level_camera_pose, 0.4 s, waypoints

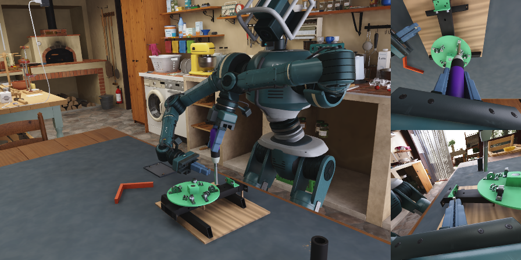R 17 490 1138, 79 19 -58, -59 0 -81, 2. L 41 340 986, -33 94 -9, 26 0 -96, 29. Base. Camera 584, -1 28 96, 100 5 0
R504623534579519442441500419002 L510585497467594491526500404029 B500500500

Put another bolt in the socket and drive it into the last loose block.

R504623534579519442441500419000 L510584497466594491526500404000
